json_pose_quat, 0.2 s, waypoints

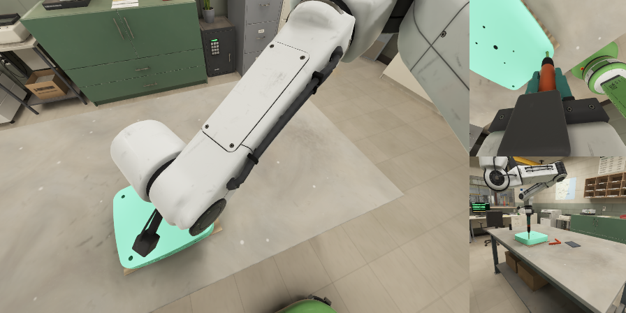R 641 225 982, -1 0 -100, -49 -87 0, 30. Base. Head -20 56. Camera 509 171 1369, 52 -19 -83, -34 -94 0
{"arm": {"position": [0.641, 0.225, 0.982], "rotation": [0.000, 0.967, -0.254, -0.003], "gripper": 0.030}, "base": [0.000, 0.000, 0.000], "head": [-0.347, 0.979]}

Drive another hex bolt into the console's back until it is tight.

{"arm": {"position": [0.641, 0.226, 0.979], "rotation": [0.000, 0.967, -0.254, -0.002], "gripper": 0.001}}
